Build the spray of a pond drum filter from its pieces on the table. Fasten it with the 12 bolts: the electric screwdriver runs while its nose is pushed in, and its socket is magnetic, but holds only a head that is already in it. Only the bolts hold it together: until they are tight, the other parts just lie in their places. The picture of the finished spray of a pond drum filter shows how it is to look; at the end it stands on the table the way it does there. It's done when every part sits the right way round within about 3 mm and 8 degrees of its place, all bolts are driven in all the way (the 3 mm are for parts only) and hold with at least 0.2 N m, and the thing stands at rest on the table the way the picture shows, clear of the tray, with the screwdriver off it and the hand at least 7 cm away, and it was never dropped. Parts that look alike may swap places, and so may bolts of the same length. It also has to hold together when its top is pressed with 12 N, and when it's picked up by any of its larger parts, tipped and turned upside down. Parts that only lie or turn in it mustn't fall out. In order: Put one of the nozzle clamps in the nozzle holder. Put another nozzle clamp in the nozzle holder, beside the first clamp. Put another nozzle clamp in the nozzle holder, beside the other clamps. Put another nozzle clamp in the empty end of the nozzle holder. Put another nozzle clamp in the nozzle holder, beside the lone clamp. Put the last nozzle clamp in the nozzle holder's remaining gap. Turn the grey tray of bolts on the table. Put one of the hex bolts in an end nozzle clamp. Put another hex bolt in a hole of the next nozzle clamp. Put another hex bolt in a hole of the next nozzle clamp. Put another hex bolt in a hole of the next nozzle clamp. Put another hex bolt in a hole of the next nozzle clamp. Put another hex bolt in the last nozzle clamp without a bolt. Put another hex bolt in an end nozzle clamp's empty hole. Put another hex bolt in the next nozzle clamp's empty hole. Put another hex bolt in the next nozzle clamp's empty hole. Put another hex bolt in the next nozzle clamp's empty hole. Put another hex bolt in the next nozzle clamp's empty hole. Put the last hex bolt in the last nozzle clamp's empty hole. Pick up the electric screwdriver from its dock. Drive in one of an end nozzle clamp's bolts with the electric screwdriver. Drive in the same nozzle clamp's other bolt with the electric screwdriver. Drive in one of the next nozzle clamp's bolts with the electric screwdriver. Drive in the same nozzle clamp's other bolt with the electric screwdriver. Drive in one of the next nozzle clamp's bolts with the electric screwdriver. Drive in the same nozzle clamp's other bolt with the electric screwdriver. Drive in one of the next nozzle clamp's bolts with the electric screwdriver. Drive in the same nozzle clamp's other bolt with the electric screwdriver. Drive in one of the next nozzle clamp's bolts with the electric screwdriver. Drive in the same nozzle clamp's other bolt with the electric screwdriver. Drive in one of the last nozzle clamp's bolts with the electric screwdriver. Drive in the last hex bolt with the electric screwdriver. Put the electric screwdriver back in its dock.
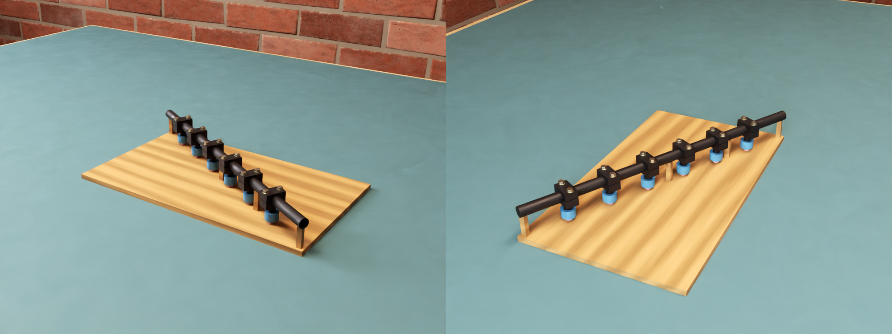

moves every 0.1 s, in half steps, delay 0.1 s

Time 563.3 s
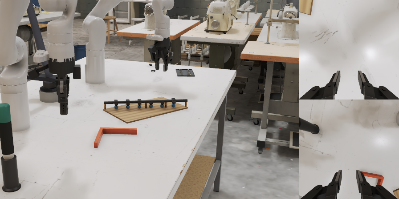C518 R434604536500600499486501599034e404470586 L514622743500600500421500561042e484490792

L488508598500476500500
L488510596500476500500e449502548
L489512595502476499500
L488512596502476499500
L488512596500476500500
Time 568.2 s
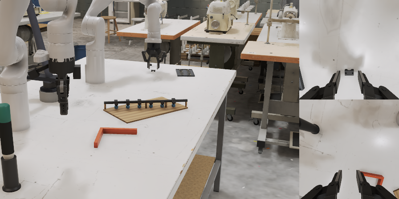C518 R434604536500600499486501599034e404470586 L506637809500600500400500509042e455499824

L499510503
L499506503
hold
hold
L500500500500500500470
hold
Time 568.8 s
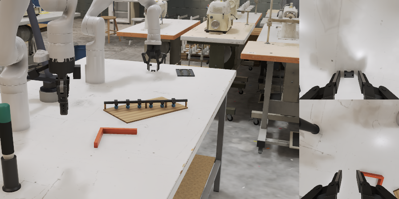C518 R434604536500600499486501599034e404470586 L506640809500600500400500509042e456500824

hold
hold
hold
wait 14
L500498500
L500494500
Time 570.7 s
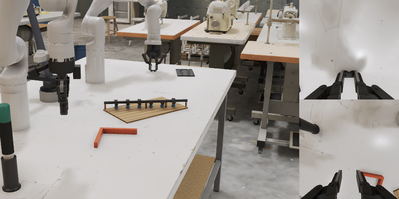C518 R434604536500600499486501599034e403470586 L506639810500600500400500509023e456500824

L501488497
L500480494500502500500
L500474481500506500500
L500470464500508500500
L503470442500514500500
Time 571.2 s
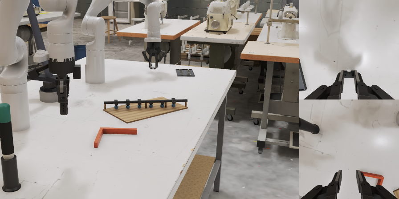C518 R434604536500600499486501599034e403470586 L506635807500600500401500512023e454498823

L507470423500518500500
L506476409500522500500
L503480401500524500500e533482463
L500484400500524500500
L503484401498524501500
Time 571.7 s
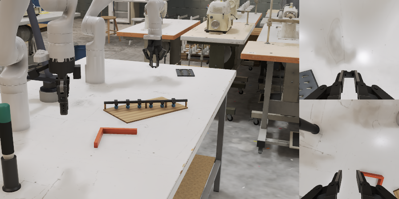C518 R434604536500600499486501599034e403470586 L507628785500600501404500529023e459491813

L504486403498524501500
L506488404498524501500
L507488402500524500500
L506490398500524500500
L505490396500526500500
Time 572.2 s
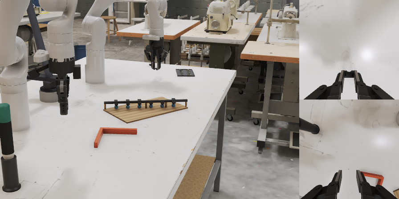C518 R434604536500600499486501599034e403470586 L509625760500600501413500549023e471488801

L505490401498526501500e555506457
L504488403498524501500
L501492402498524501500
L502494399500524500500
L500496400500524500500
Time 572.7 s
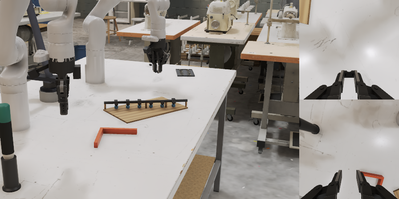C518 R434604536500600499486501599034e403470586 L509622734500600500426500568023e484488788

L502494404500524500500e553516441
L503492408500524500500
L505494407500524500500
L503498401500524500500
L502502399500524500500
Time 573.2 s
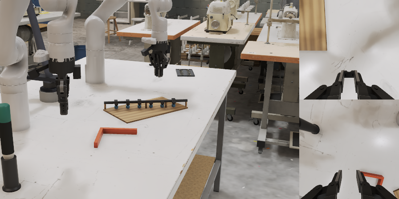C518 R434604536500600499486501599034e403470586 L510621709500600501443500582023e497492772

L502502397500524500500
L503502397499524498500e543534425
L506502398499524498500
L506504398500524500500
L503502397500524500500
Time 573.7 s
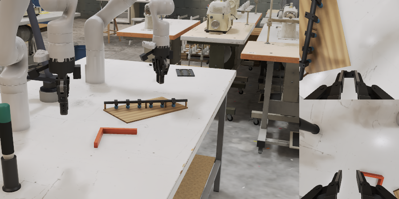C518 R434604536500600499486501599034e403470586 L511621682500600501462500592023e509501752

L504502399499524498500
L505502402499524498500
L504508411500522500500
L502512423500518500500
L499518439499514498500
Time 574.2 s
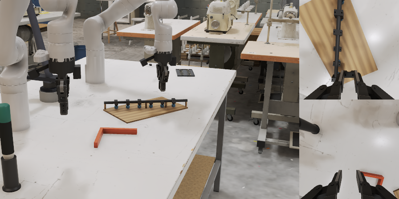C518 R434604536500600499486501599034e403470586 L512623657500600501482499598023e514510731

L501520455497510499500
L501518472497506499500
L502512489
L499506498
L501504502500500500500
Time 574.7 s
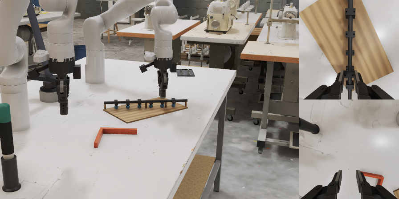C518 R434604536500600499486501599034e403470586 L512627649501600500488500599023e515516721

hold
L500500500
hold
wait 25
L500504500
L501508502501502502500
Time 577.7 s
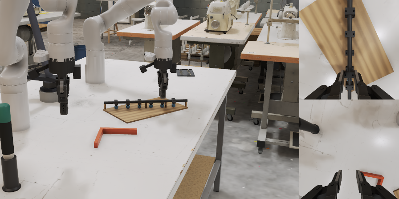C518 R434604536500600499486501599034e403470586 L512627649501600500488500599023e516516721

L501512502
L501512502
L500512500498500501500e508512506
L500510500
L500506500
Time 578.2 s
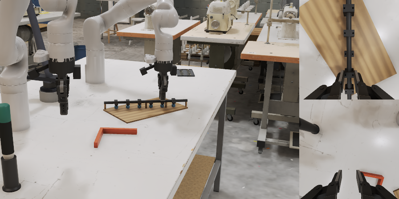C518 R434604536500600499486501599034e403470586 L512630649499600500489500599023e517518721

hold
hold
L500500500
hold
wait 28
L500500500500500500514
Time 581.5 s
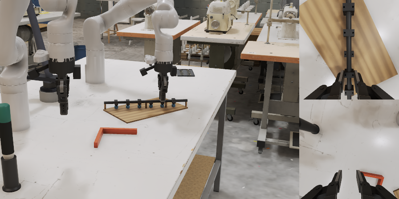C518 R434604536500600499486501599034e403470586 L512631649499600500489500599023e518519722

L500500500500500500511
hold
hold
hold
hold
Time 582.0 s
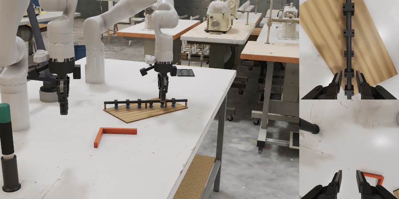C518 R434604536500600499486501599034e403470586 L512631649499600500489500599034e518519722

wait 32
L500498500
L500494500
L501486502
L501478508500496500500
L501474521500490500500
L499472534500484500508
L499476549500478500500
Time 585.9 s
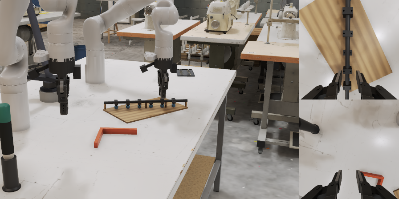C518 R434604536500600499486501599034e404470586 L512627651499600500486500599034e516516724

L495482563500472500500
L495488576501466502500
L497492580500462500500
L497494582500460500500e479464565
L498496584500462500500
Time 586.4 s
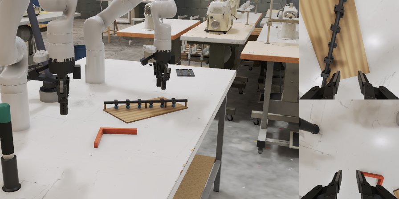C518 R434604536500600499486501599034e403470586 L511622668500600500460500592042e512505738

L501498585501462502500
L499498581501462502500
L499498581500460500500
L498494584500462500500
L497496586500462500500
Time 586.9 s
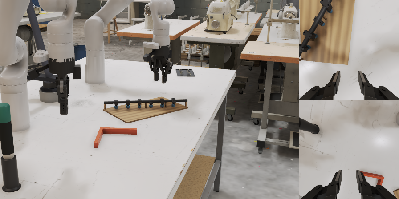C518 R434604536500600499486501599034e404470586 L511622689500600499431501572042e504496754

L496498584500462500500
L494500583501462502500
L494500583501462502500e459478551
L494500585500462500500
L496498584500462500500
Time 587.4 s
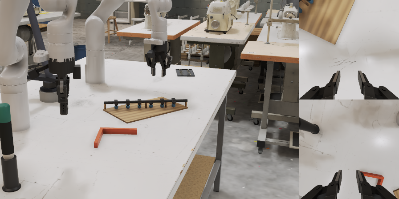C518 R434604536500600499486501599034e403470586 L510621711500600500410500544042e493488767

L496498584500462500500
L496500584500462500500
L494504585500460500500
L495506582501460502500
L495504582501462502500
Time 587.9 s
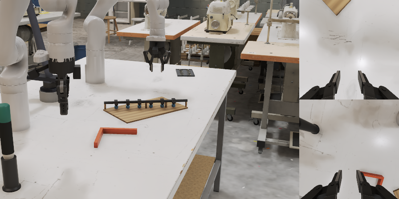C518 R434604536500600499486501599034e403470586 L509621733500600500401501511042e480482778

L497504586500462500500e462494535
L499504585502462499500
L497506582502462499500
L497504582500462500500
L496504584500460500500
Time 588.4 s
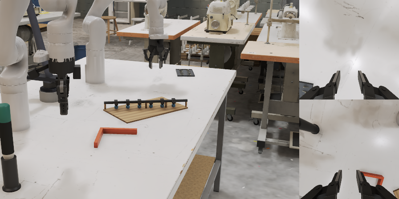C518 R434604536500600499486501599034e403470586 L508623755500600500403500476042e470480786

L497504586500460500500
L495506587500462500500
L495506587500462500500e475506532
L497506582502462499500
L499504581503462501500
